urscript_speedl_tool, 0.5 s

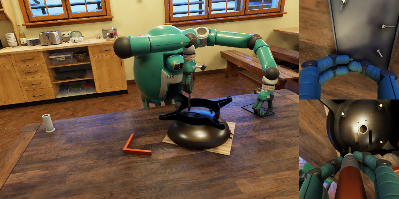R 169 405 1000, 0 100 -1, -54 0 -84, 18, tips 0 -19 146, 12 16 146, -12 17 146. L 573 613 1045, -13 99 -11, 95 15 29, 0, tips 0 7 127, 12 -7 129, -12 -7 129. Base. Camera 614, -3 41 91, 100 8 0

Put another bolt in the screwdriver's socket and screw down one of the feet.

speedl(in_tool([0.000, 0.000, 0.001, 0.00, 0.00, 0.00]), a=5) # right
rq_move(249) # right
set_thumb([0.000, 0.000, 0.000]) # right
set_index([0.000, 0.000, 0.000]) # right
set_middle([0.000, 0.000, 0.000]) # right
speedl(in_tool([0.001, 0.000, 0.003, 0.00, 0.00, 0.00]), a=5) # left
rq_move(255) # left
set_thumb([0.000, -0.002, 0.000]) # left
set_index([0.000, 0.006, 0.000]) # left
set_middle([0.000, 0.003, 0.000]) # left
set_base([0.000, 0.000, 0.000])
